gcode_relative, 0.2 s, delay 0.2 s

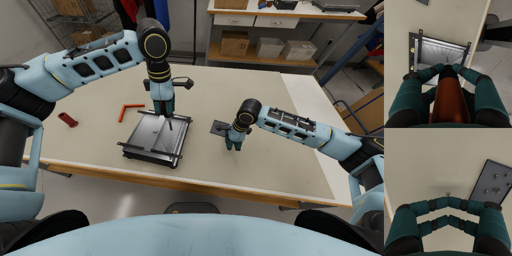R 416 -180 68, 1 5 -100, 100 -6 1, 0, tips 19 -5 108, 19 5 108, -19 5 109, -19 -5 109. L 434 89 268, -4 2 -100, -100 0 4, 12, tips 18 15 130, 19 -14 130, -19 -5 130, -19 4 129. Base. Head 0 55. Camera 126 0 608, 57 0 -82, 0 -100 0

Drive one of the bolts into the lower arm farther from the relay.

T1 G91 G1 X-0.7 Y7.3 Z-0.3 A6.2 B0.0 C0.1 S0.0
T2 G91 G1 X-2.2 Y-13.3 Z-1.9 A-2.8 B0.1 C0.0 S0.2
